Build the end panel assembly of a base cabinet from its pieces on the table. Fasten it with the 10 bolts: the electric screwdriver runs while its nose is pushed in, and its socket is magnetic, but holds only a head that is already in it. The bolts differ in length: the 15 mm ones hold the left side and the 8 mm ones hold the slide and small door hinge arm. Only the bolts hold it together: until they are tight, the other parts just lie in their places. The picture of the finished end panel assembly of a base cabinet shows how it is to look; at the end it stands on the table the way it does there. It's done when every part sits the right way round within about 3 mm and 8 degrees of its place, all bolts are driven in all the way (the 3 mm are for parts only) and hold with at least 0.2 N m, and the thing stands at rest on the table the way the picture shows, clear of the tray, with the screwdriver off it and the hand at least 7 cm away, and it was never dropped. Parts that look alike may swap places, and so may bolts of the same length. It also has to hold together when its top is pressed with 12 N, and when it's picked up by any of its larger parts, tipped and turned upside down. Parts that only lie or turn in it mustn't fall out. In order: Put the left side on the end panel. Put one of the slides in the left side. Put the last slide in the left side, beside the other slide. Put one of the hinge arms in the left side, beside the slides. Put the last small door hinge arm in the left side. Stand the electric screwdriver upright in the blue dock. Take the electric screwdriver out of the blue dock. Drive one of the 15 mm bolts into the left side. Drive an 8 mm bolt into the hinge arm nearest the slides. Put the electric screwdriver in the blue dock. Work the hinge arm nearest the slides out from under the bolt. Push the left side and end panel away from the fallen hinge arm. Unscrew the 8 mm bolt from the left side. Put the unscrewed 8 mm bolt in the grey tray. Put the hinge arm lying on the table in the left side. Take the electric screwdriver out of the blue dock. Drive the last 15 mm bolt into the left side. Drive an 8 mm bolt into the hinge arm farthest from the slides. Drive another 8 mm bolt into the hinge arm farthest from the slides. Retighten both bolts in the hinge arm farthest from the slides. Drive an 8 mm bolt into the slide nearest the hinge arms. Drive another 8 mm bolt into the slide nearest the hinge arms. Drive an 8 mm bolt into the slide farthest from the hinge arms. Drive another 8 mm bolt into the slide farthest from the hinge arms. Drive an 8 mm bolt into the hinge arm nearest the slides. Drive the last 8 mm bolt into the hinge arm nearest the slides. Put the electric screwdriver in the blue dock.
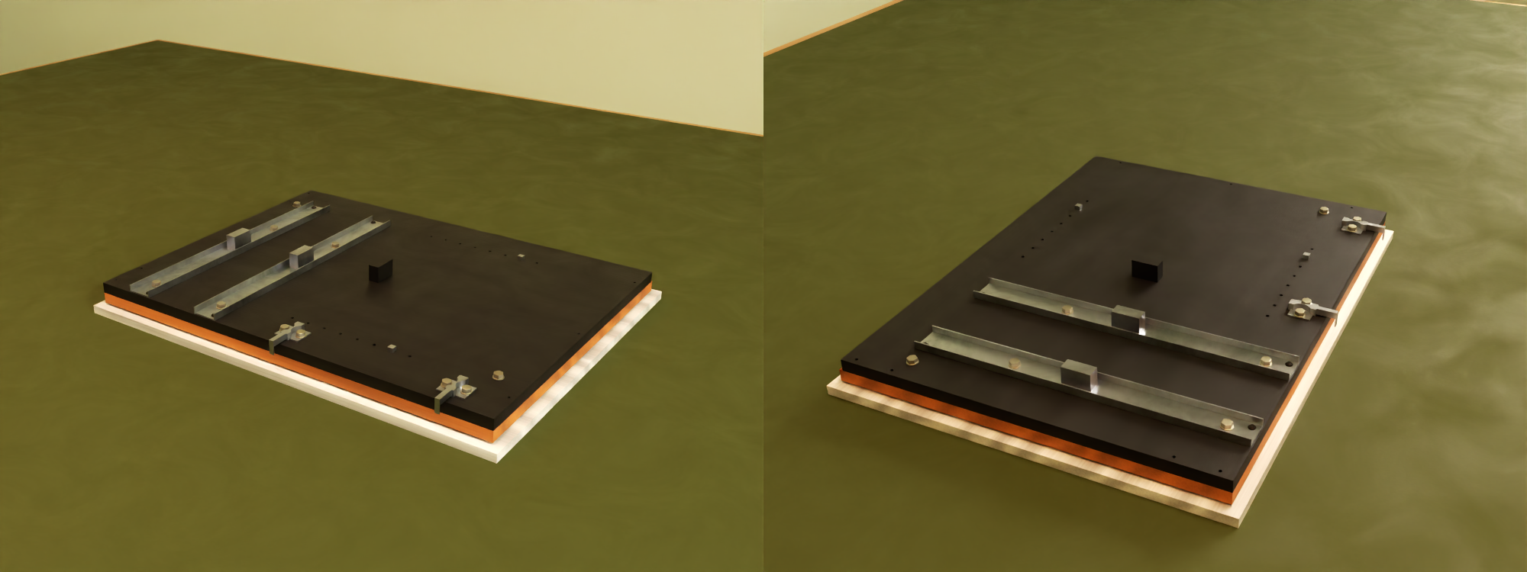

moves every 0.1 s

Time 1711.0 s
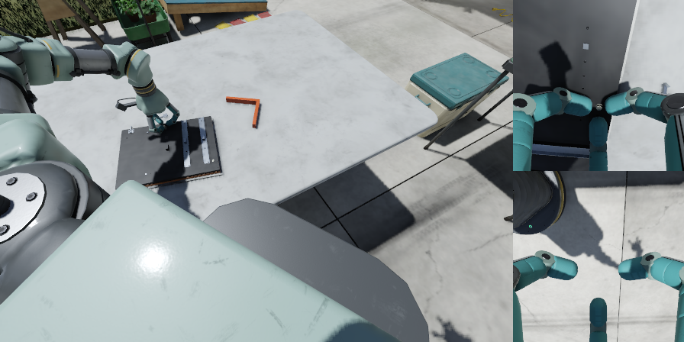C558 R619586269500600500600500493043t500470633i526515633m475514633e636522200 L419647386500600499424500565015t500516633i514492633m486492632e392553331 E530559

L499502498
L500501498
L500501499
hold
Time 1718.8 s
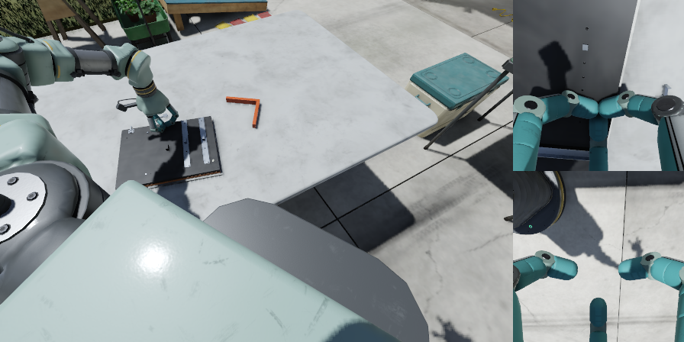C558 R619586269500600500600500493043t500470633i526515633m475514633e636522200 L419647386500600499424500565001t500509633i507495633m492496633e393553331 E530559

Li499500500m505503500
Lt500497498i497502497m502501498
Lt500494497i495503496m504502496
hold
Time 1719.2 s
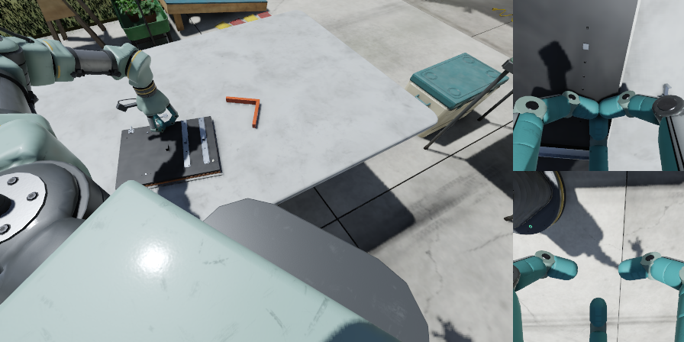C558 R619586269500600500600500493043t500470633i526515633m475514633e636522200 L419647386499600499424500565001t500509633i507495633m493496633e393553331 E530559

hold
Lt500496498
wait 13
Li496503497
hold
Li496503496
hold
hold
hold
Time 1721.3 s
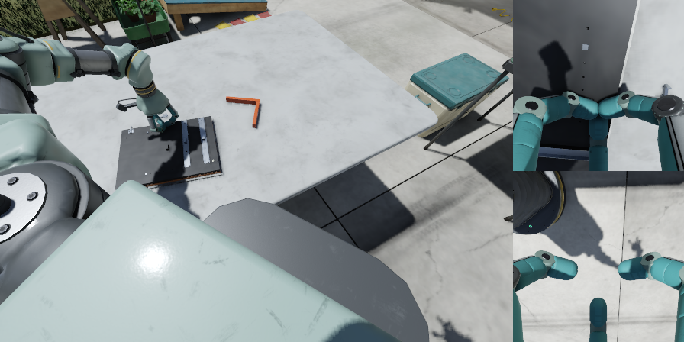C558 R619586269500600500600500493043t500470633i526515633m475514633e636522200 L419647386500600499424500565001t500509633i507495633m493496633e393553331 E530559

L500498499
hold
hold
hold
hold
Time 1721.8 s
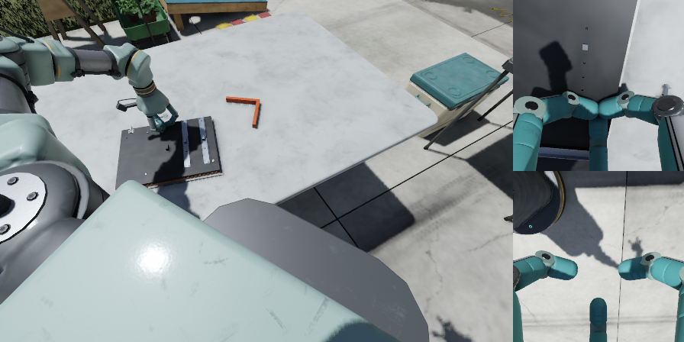C558 R619586269500600500600500493043t500470633i526515633m475514633e636522200 L419647386500600499424500565001t500509633i507495633m493496633e393553331 E530559

hold
hold
hold
hold
hold
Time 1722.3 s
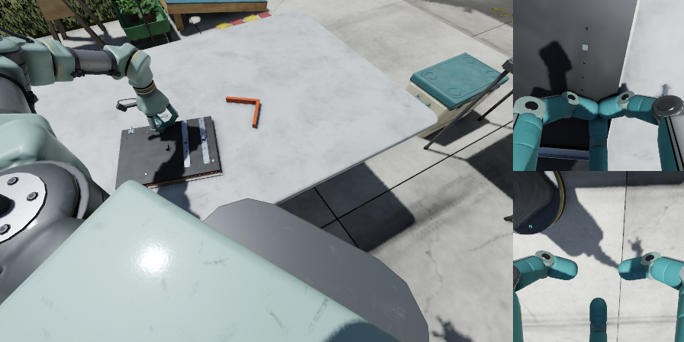C558 R619586269500600500600500493043t500470633i526515633m475514633e636522200 L419647386500600499424500565001t500508633i507495633m493496633e393553331 E530559

hold
hold
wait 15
L500498499500499500500
L500498499500494500500
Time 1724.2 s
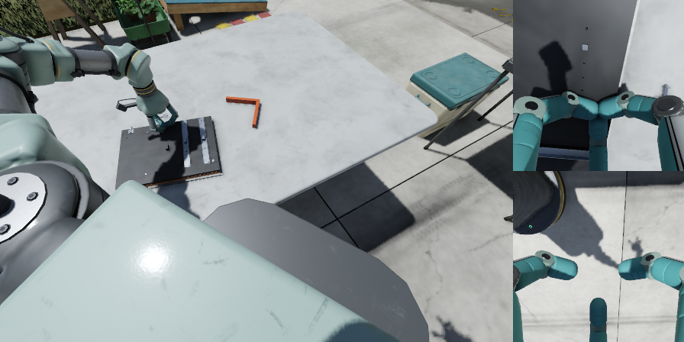C558 R619586269500600500600500493043t500470633i526515633m475514633e636522200 L419647386500600499424500565001t500508633i507495633m493496633e393553331 E530559

L500498499500487500500
L500498498500482500500
L500498498500479500500
L500498498500478500500
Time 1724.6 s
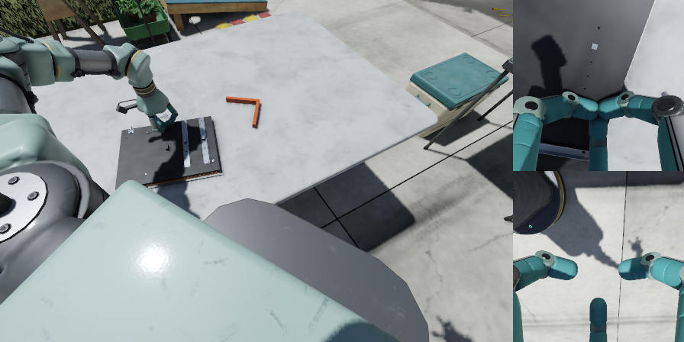C558 R619586269500600500600500493043t500470633i526515633m475514633e636522200 L419647386500600499415500553001t500508633i507495633m493496633e393553331 E530559

L500498499500478500500
L500498499500478500500
L500498499500478500500
L500498499501478500500
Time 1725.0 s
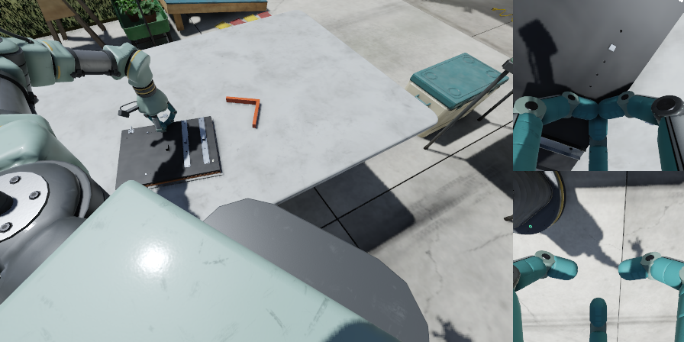C558 R619586269500600500600500493043t500470633i526515633m475514633e636522200 L419647386500600499406500534001t500508633i507495633m493496633e393554331 E530559

L500498499501478500500
L500498499501478500500
L500498499500478500500
L501498498500478500500
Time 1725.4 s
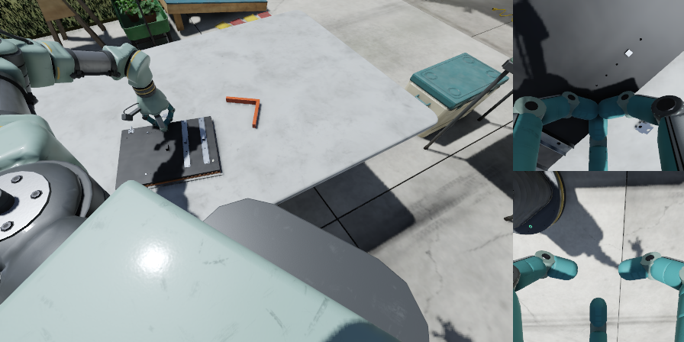C558 R619586269500600500600500493043t500470633i526515633m475514633e636522200 L419647387500600499400500509001t500508633i507495633m493496633e392554331 E530559

L501498498500478500500
L501498498500478500500
L500498499500478500500
L500498499500478500500
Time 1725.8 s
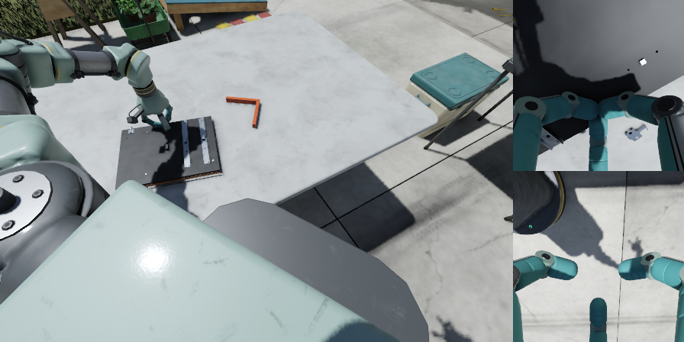C558 R619586269500600500600500493043t500470633i526515633m475514633e636522200 L419647386500600499401500489001t500508633i507495633m493496633e392554331 E530559

L500498499500479500500
L500498499500484500500
hold
hold
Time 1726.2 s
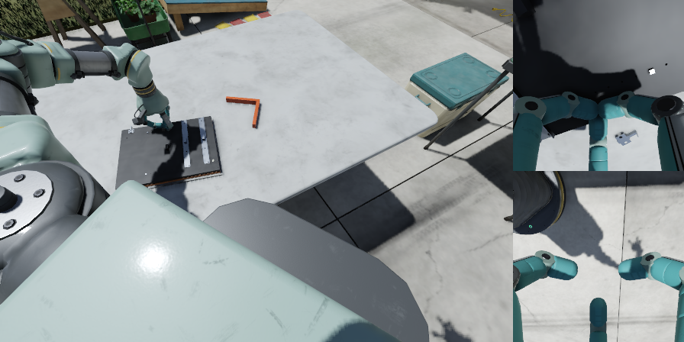C558 R619586269500600500600500493043t500470633i526515633m475514633e636522200 L419647387500600499405500468001t500508633i507495633m493496633e392554331 E530559

hold
hold
hold
L500498498500499500500
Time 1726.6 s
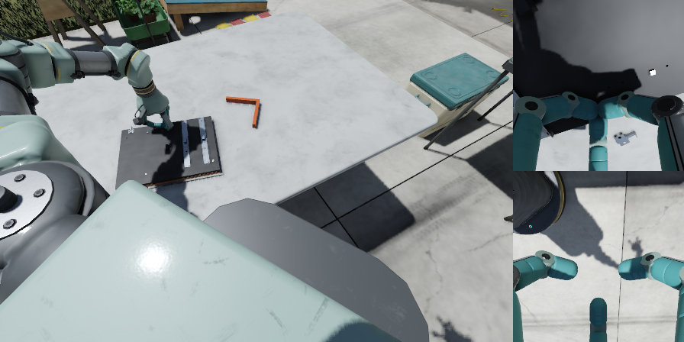C558 R619586269500600500600500493043t500470633i526515633m475514633e636522200 L419647387500600499406500467001t500508633i507495633m493496633e392554331 E530559

L500498498500490500500
L500498498500481500500
L500498499500473500500
L500498499500469500500
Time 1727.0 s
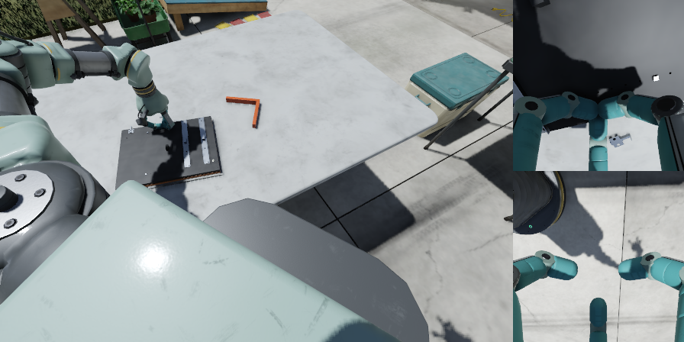C558 R619586269500600500600500493043t500470633i526515633m475514633e636522200 L419647386500600499410500457001t500508633i507495633m493496633e392555331 E530559

L500499499500467500500
L500499498500468501500
L500498498500477501500
L500498499500486500500
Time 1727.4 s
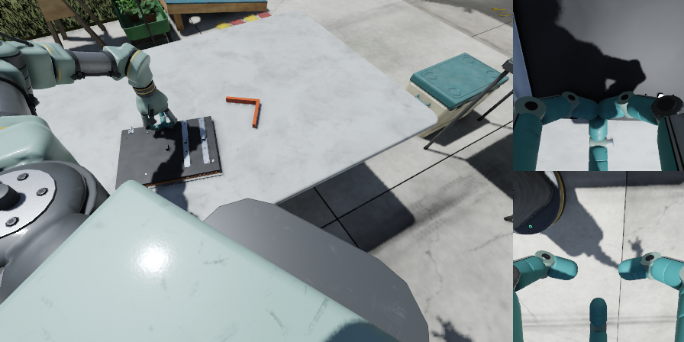C558 R619586269500600500600500493043t500470633i526515633m475514633e636522200 L419647387500600499431499427001t500508633i507495633m493495633e392555331 E530559

hold
hold
hold
hold
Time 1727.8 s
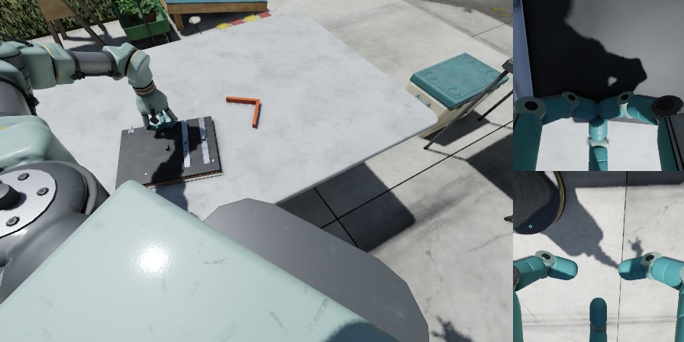C558 R619586269500600500600500493043t500470633i526515633m475514633e636522200 L419647387501600499435500424001t500508633i507495633m493495633e392555331 E530559

Lt500497498i497503497m503502497
Lt500499499i499501499m501501499
Lt500501500i501500500m499500500
Lt500502500i502499500m498499500
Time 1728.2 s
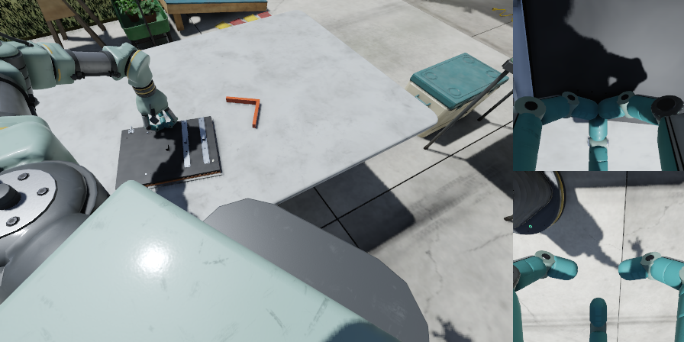C558 R619586269500600500600500493043t500470633i526515633m475514633e636522200 L419647387501600499435500424001t500508633i507495633m493495633e392555331 E530559

Lt500503500i502499500
Lt500502500
hold
Li501500500
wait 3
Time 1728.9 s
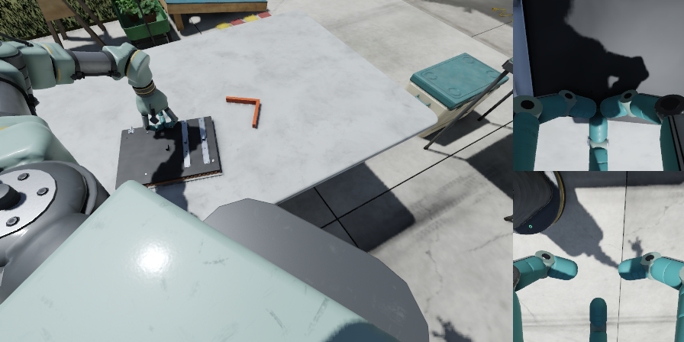C558 R619586269500600500600500493043t500470633i526515633m475514633e636522200 L419647387501600499435500424005t500511633i509494633m491494633e392555331 E530559

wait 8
L500499499500502500500
L500499499500512500500
L500499499500523500500
L501498498500533500500
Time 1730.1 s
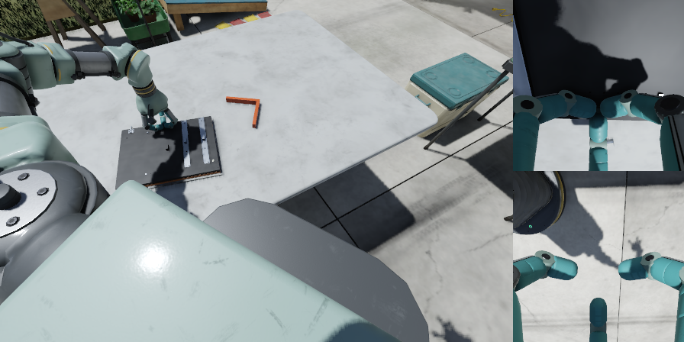C558 R619586269500600500600500493043t500470633i526515633m475514633e636522200 L419647387501600499426500433005t500511633i509494633m491494633e392555331 E530559

L501498498500537500500
L501498498500539500500
L500498499500540500500
L500498499500540500500
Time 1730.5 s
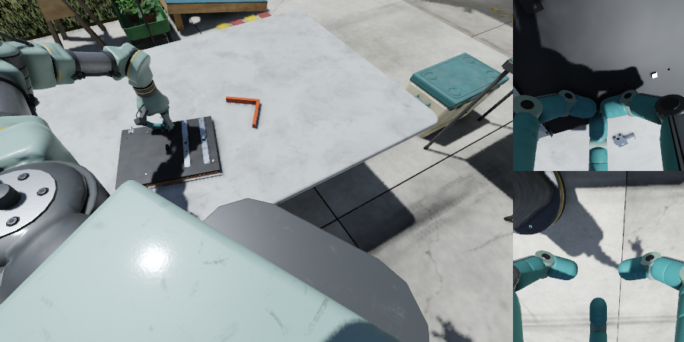C558 R619586269500600500600500493043t500470633i526515633m475514633e636522200 L419647386500600498405500468005t500511633i509494633m491494633e392555331 E530559

L500498499500541500500
L500498499500541500500
L500499499500541500500
L500499499500540500500
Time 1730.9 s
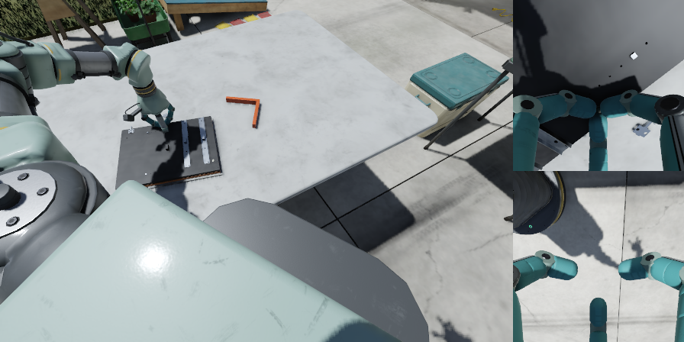C558 R619586269500600500600500493043t500470633i526515633m475514633e636522200 L419647386500600498401500510005t500511633i509494633m491494633e392555331 E530559

L500499500500540500500
L500498499500540500500
L500498499500540500500
L500498499500541500500
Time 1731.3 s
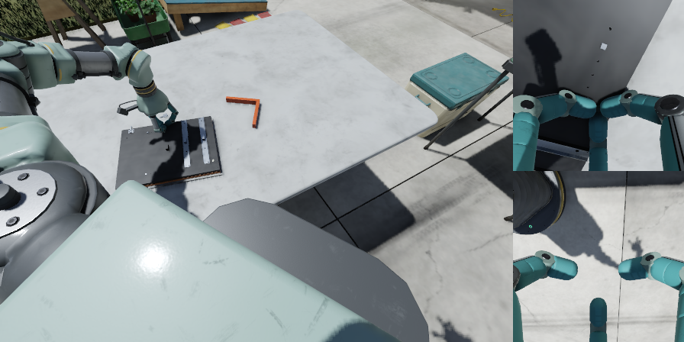C558 R619586269500600500600500493043t500470633i526515633m475514633e636522200 L419647386499600499413500550005t500511633i509494633m491494633e392555331 E530559

L500498499500541500500
L500499499500541500500
L500499499500540500500
L500499499500540500500
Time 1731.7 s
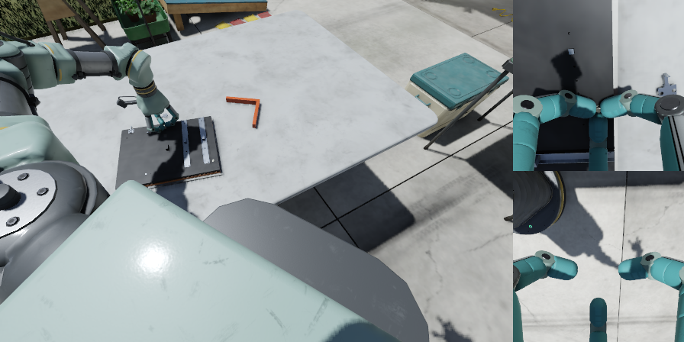C558 R619586269500600500600500493043t500470633i526515633m475514633e636522200 L419647387499600499437500578005t500511633i509494633m491494633e392555331 E530559

L500498499500540500500
L500498499500540500500
L500498499500540499500
L500498498500541499500
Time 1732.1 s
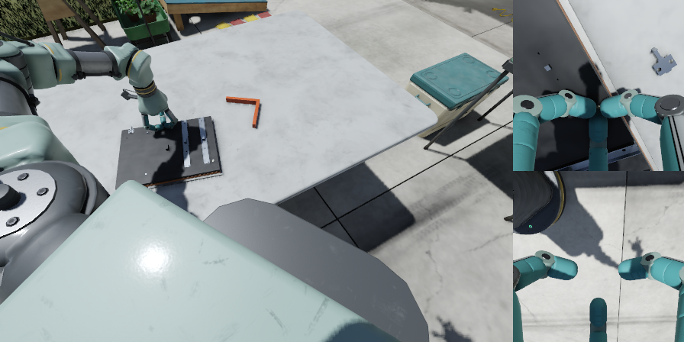C558 R619586269500600500600500493043t500470633i526515633m475514633e636522200 L419647387499600499480501598005t500511633i509494633m491494633e392555331 E530559

L500498498500541500500
L500498498500541500500
L500498499500540500500
L500499499500540500500
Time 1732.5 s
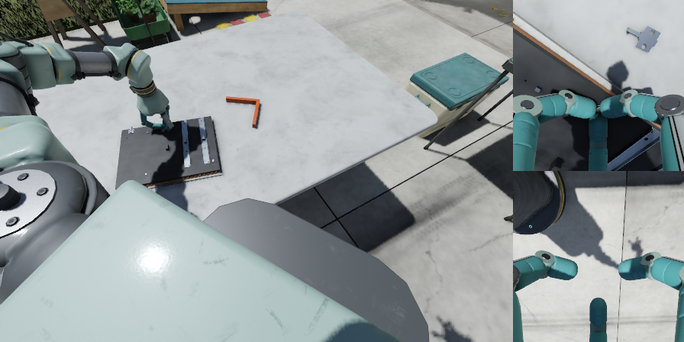C558 R619586269500600500600500493043t500470633i526515633m475514633e636522200 L419647386499600500517501599005t500511633i509494633m491494633e392555331 E530559

L500499499500540500500
L501499499500540500500
L501498499500539500500
L501498499500529500500
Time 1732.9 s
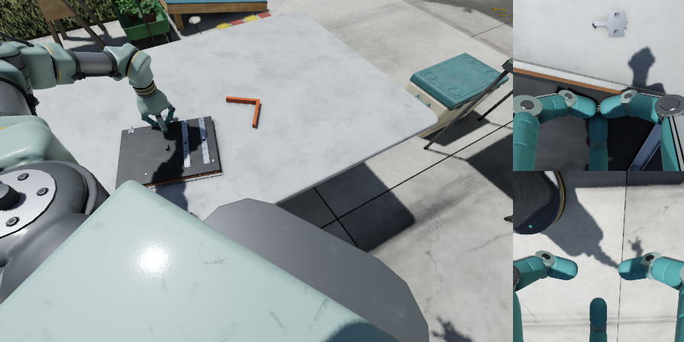C558 R619586269500600500600500493043t500470633i526515633m475514633e636522200 L419647387499600500559501580005t500511633i509494633m491494633e392555331 E530559

L500498499
hold
hold
hold
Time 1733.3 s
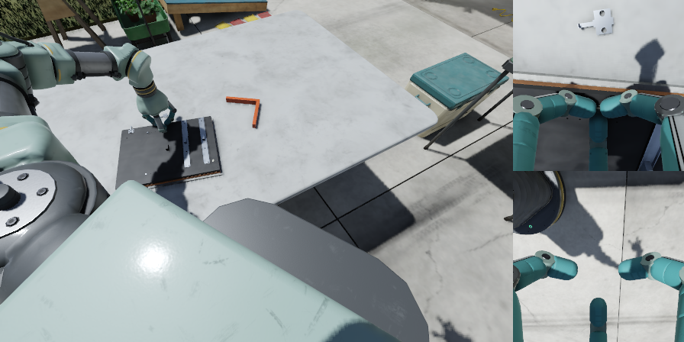C558 R619586269500600500600500493043t500470633i526515633m475514633e636522200 L419647387499600500567501574005t500511633i509494633m491494633e392555331 E530559

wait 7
Lt500496500i497503500m504502500
Lt500495500i496503500m504503500
Lt500495500i496503500m504503500
Lt500499499i499501499m501501499
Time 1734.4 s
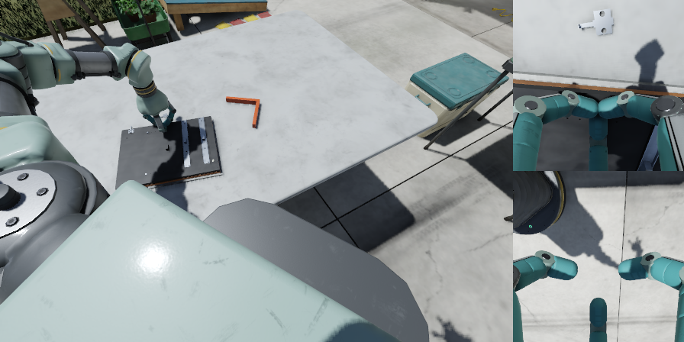C558 R619586269500600500600500493043t500470633i526515633m475514633e636522200 L419647387499600500567501574001t500508633i508495634m493496634e392555331 E530559

Lt500498497i496502496m504502496
Lt500497496i495503495m505503495
hold
hold
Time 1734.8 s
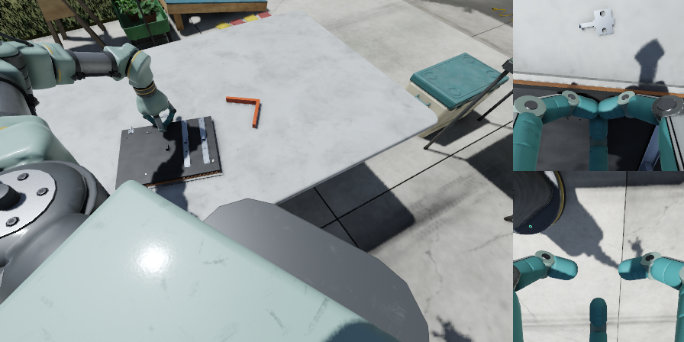C558 R619586269500600500600500493043t500470633i526515633m475514633e636522200 L419647387499600500567501574000t500509632i507496633m493496633e392555331 E530559

hold
hold
hold
hold
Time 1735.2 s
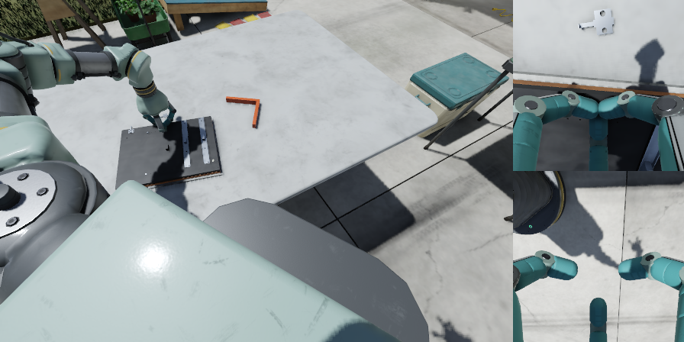C558 R619586269500600500600500493043t500470633i526515633m475514633e636522200 L419647387499600500567501574000t500509632i507496633m493496633e392555331 E530559

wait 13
L500498499500498500500
L500498499500484500500
L501498499500467500500
L501498499501453500500
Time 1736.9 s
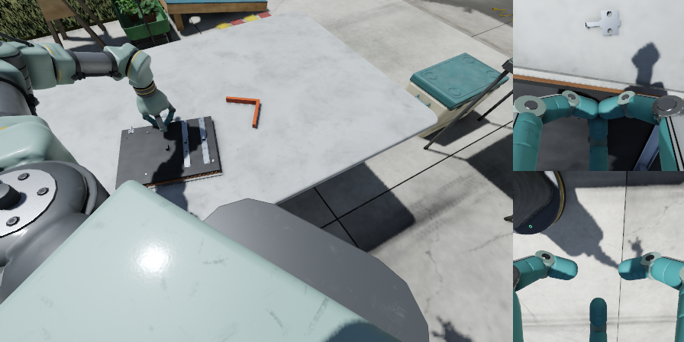C558 R619586269500600500600500493043t500470633i526515633m475514633e636522200 L419647387499600500558501582000t500509632i507496633m493496633e392555331 E530559

L500498499501446500500
L500498499501443500500
L500498499500443500500
L500498499500442500500
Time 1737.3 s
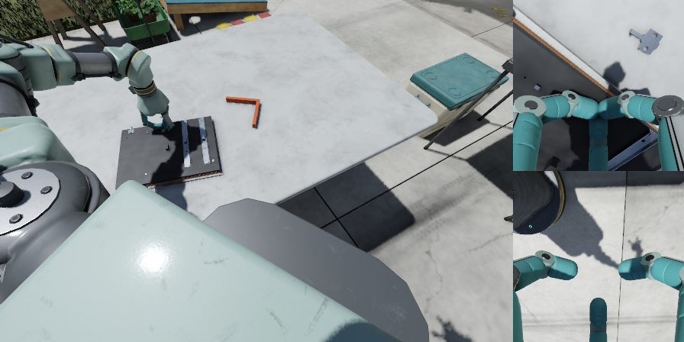C558 R619586269500600500600500493043t500470633i526515633m475514633e636522200 L419647387499600500505500600000t500509632i507496633m493496633e392556330 E530559

L500498499500442500500
L500498499500442500500
L500498499500442500500
L500498499500442500500
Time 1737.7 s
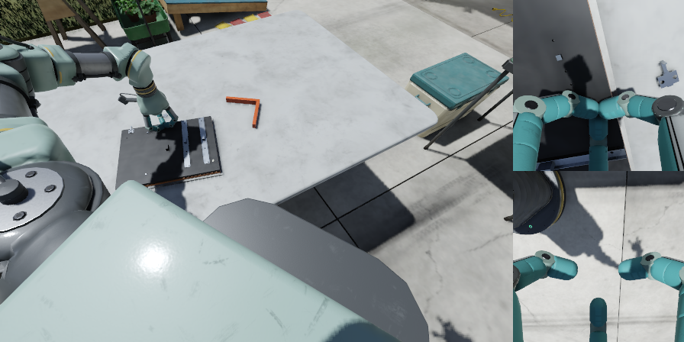C558 R619586269500600500600500493043t500470633i526515633m475514633e636522200 L419647386499600499447501585000t500509632i507496633m493496633e392556330 E530559

L500498499500442500500
L500498499500442500500
L500498499500442500500
L500498499500442501500
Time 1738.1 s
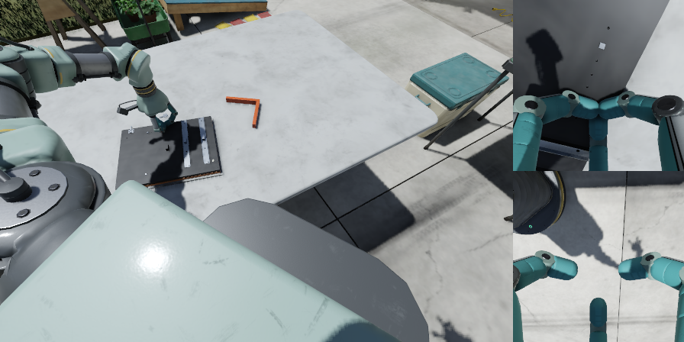C558 R619586269500600500600500493043t500470633i526515633m475514633e636522200 L419647387500600499408500540000t500509632i507496632m493496633e392557330 E530559

L500498499500442501500
L500498499500442501500
L500498499501442500500
L500498499501442500500
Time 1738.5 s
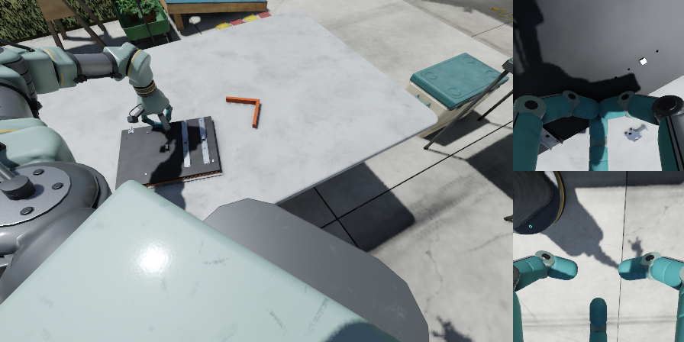C558 R619586269500600500600500493043t500470633i526515633m475514633e636522200 L419647387500600498402499480000t500509632i507496632m493496632e391558330 E530559

L500498499501442500500
L500498499500445500500
L500498499500459500500
L500498499500475500500
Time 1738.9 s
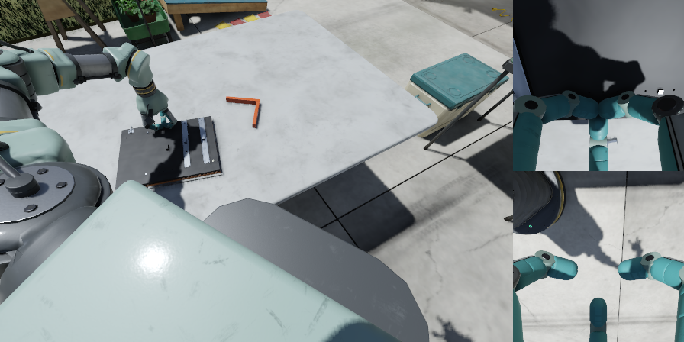C558 R619586269500600500600500493043t500470633i526515633m475514633e636522200 L419647387500600499428499431000t500509632i507496632m493496632e391558329 E530559

hold
hold
hold
hold
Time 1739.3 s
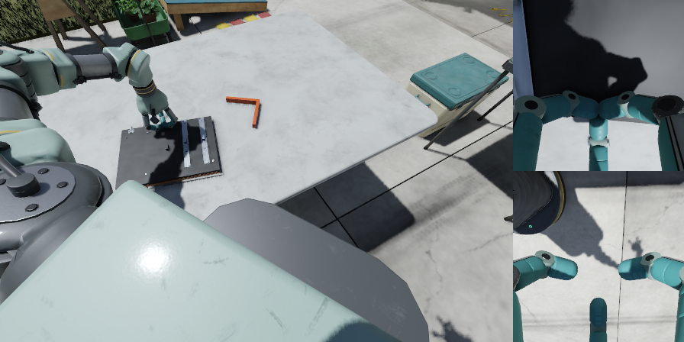C558 R619586269500600500600500493043t500470633i526515633m475514633e636522200 L419647387500600499435499424000t500509632i507496632m493496632e391559329 E530559

Lt500497499i496502498m503502498
Lt500499499i499501499m501501499
Lt500501500i501500500m499500500
Lt500502500i502499500m498499500
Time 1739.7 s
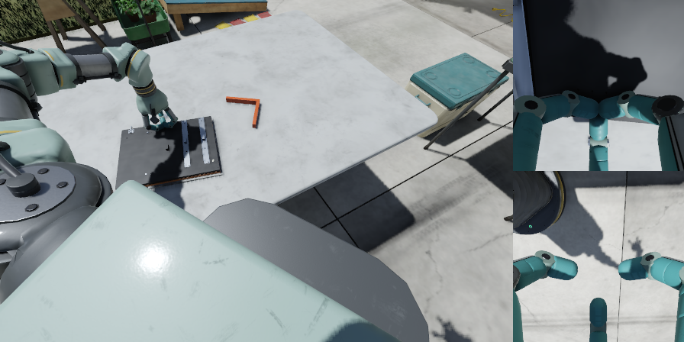C558 R619586269500600500600500493043t500470633i526515633m475514633e636522200 L419647387500600499435499424001t500509633i507496633m493496633e391558329 E530559

Lt500502500
hold
Lm499499500
Lm499499500
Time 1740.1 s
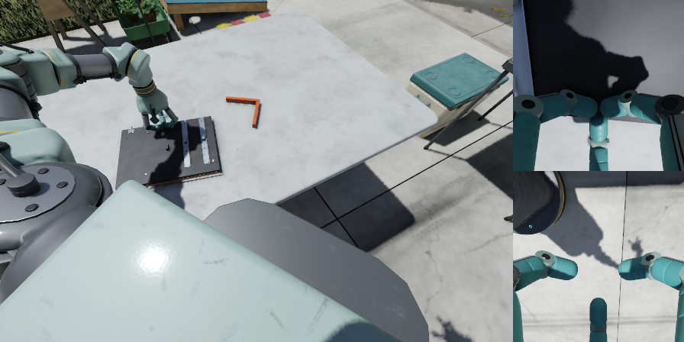C558 R619586269500600500600500493043t500470633i526515633m475514633e636522200 L419647387500600499435499424004t500511633i509495633m491495633e391558329 E530559

hold
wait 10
L500499499500502500500
L500499499500512500500
L500499499500523500500
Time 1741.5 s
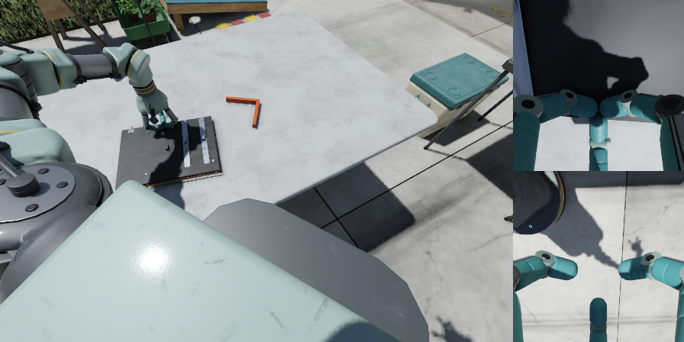C558 R619586269500600500600500493043t500470633i526515633m475514633e636522200 L419647387500600499431499427005t500511633i509495633m491495633e391559329 E530559

L500498498500533500500
L500498499500538500500
L500498498500540500500
L500498499500540500500
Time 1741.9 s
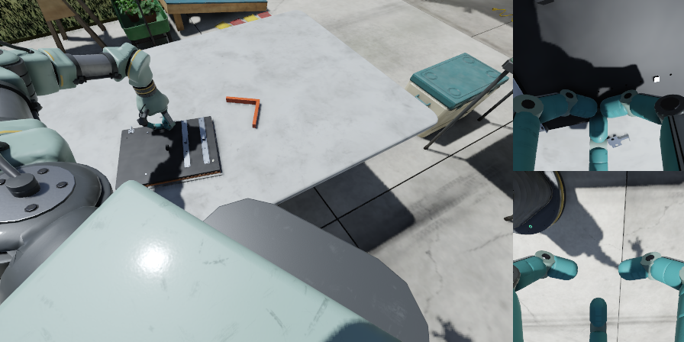C558 R619586269500600500600500493043t500470633i526515633m475514633e636522200 L419647387500600499409499459005t500511633i509495633m491494633e391558329 E530559

L500498499500540500500
L500498499500540500500
L500499499500540500500
L500499499500540500500
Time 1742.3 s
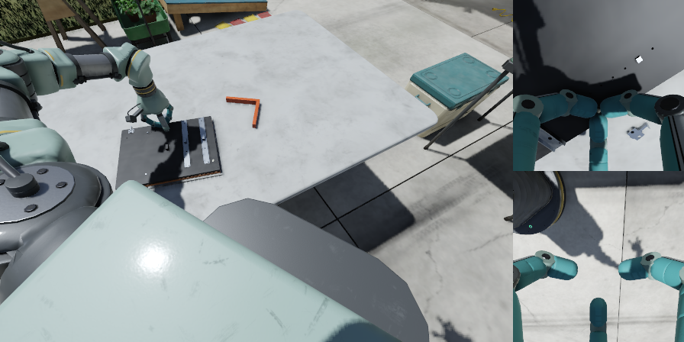C558 R619586269500600500600500493043t500470633i526515633m475514633e636522200 L419647387500600498400500494005t500511633i509495633m491494633e391558329 E530559

L500499499500540500500
L500498499500541500500
L500498499500541500500
L501498499500541500500
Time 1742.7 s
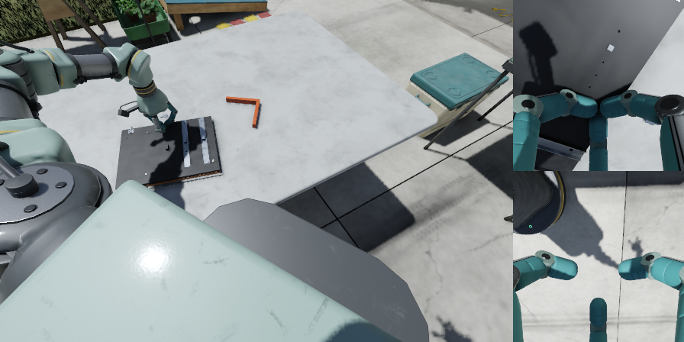C558 R619586269500600500600500493043t500470633i526515633m475514633e636522200 L419647387499600499409500541005t500511633i509495633m491494633e391558330 E530559

L501498499500540500500
L501498499500540500500
L500498499500540499500
L500499499500540499500
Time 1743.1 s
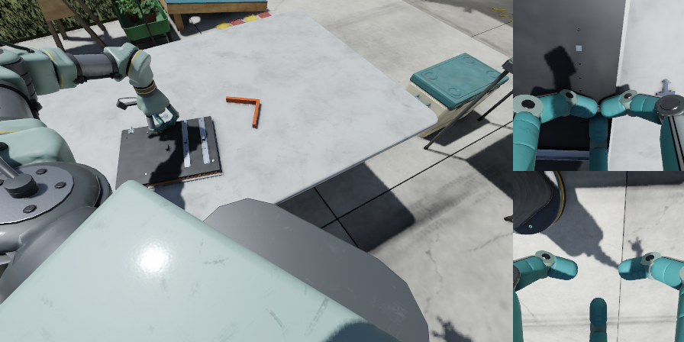C558 R619586269500600500600500493043t500470633i526515633m475514633e636522200 L419647387499600499429500571005t500511633i509495633m491494633e391558330 E530559

L499499499500540500500
L500499498500541500500
L500498498500541500500
L500498499500541500500
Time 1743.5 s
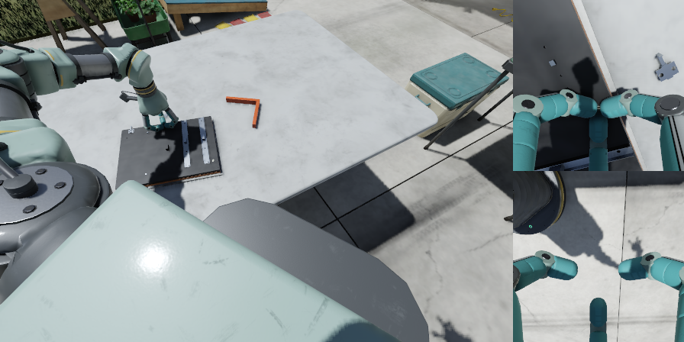C558 R619586269500600500600500493043t500470633i526515633m475514633e636522200 L419647387499600499470501595005t500511633i509495633m491494633e391558330 E530559

L500498499500540500500
L499498499500540500500
L500499499500540500500
L500499499500541500500
